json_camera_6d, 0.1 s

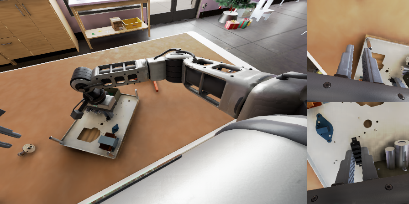R -205 58 490, 2 59 80, -97 -17 15, 13. L -408 107 301, 0 59 81, 23 -79 57, 17. Base. Head -25 54. Camera 1238, 0 -59 -81
{"right": {"position": [-0.205, 0.058, 0.490], "rotation": [-0.224, 0.786, -0.576, -0.974, -0.169, 0.148], "gripper": 0.013}, "left": {"position": [-0.408, 0.107, 0.301], "rotation": [-0.974, -0.186, 0.131, 0.227, -0.788, 0.572], "gripper": 0.017}, "base": [0.000, 0.000, 0.000], "head": [-0.437, 0.944]}

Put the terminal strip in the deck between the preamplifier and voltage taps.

{"right": {"position": [-0.204, 0.060, 0.495], "rotation": [-0.225, 0.786, -0.576, -0.974, -0.171, 0.147], "gripper": 0.000}, "left": {"position": [-0.408, 0.107, 0.301], "rotation": [-0.974, -0.186, 0.131, 0.227, -0.789, 0.571], "gripper": 0.017}, "base": [0.000, 0.000, 0.000], "head": [-0.435, 0.944]}
